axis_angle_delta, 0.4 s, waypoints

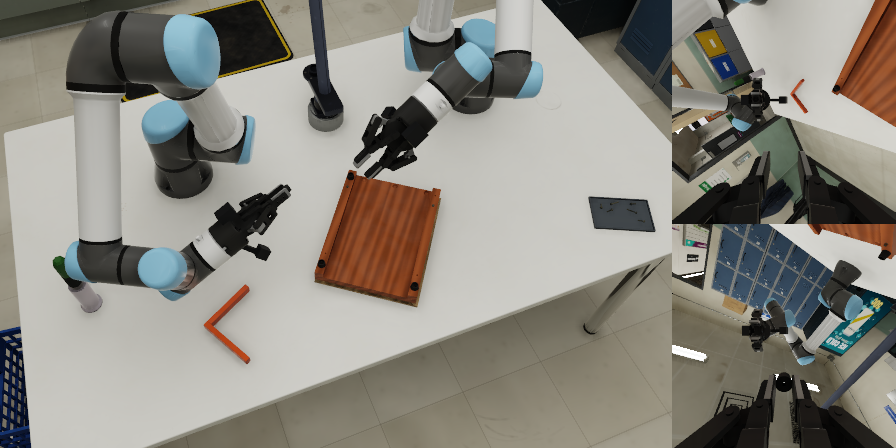R 397 -248 255, -24 92 32, -88 -6 -48, 18. L 428 -60 319, 21 -84 -50, 38 54 -75, 30. Camera 1102 -386 1228, -52 19 -83, 35 94 0

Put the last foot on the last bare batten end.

right position: 3.6 8.5 1.8; rotation: 0.96 0.28 -0.05 10.3; gripper: 0.0
left position: 0.0 0.0 0.0; rotation: -0.72 0.19 -0.66 0.1
